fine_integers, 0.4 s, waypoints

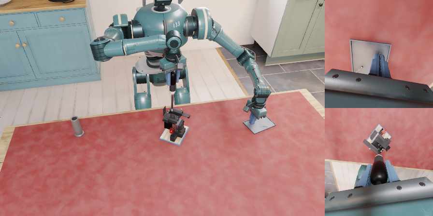R 400 -13 312, -1 0 -100, 34 -94 0, 34. L 449 418 15, 0 -2 -100, -99 -17 0, 3. Base. Camera 1342 -214 1029, -73 12 -68, 17 99 -1
40013,-1272,31167,30915,5434,-88,3437,44875,41841,1519,23875,-20208,169,262,0,0,0

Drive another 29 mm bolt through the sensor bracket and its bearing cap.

40025,-1272,30440,30919,5440,-91,0,44858,41839,1517,23875,-20211,185,556,0,1,0
